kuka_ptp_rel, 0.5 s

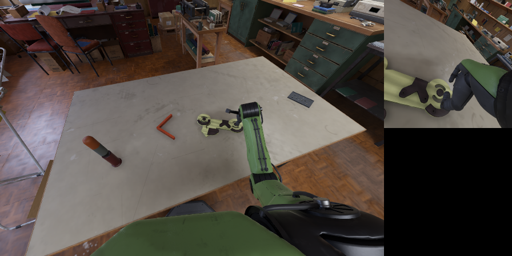R joints 19 19 100 -85 28, 571 -314 809, 3 -2 -100, 87 -48 4, 17, tips 17 25 106, 17 69 107, 6 44 73, -10 40 64. Torso joints 638. Base. Head -5 54. Camera 123 -6 1384, 59 -5 -81, -9 -100 0

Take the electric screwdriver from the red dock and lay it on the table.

PTP_REL {A1 0.16, A2 0.05, A3 0.55, A4 -0.60, A5 -0.03}
GRIP(16.4)
SET_middle({middle_x 0.0, middle_y -0.1, middle_z 1.3})
SET_ring({ring_x 0.0, ring_y -0.1, ring_z 0.9})
